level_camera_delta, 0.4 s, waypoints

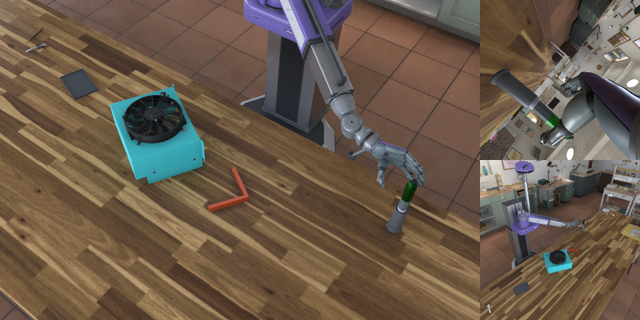R 474 1197 895, 8 8 -99, 99 12 9, 93, tips 15 -10 122, 21 104 119, 4 105 123, -13 105 119, -28 102 98. Base. Camera 1344, 0 77 63, 100 0 0

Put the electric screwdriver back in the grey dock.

done
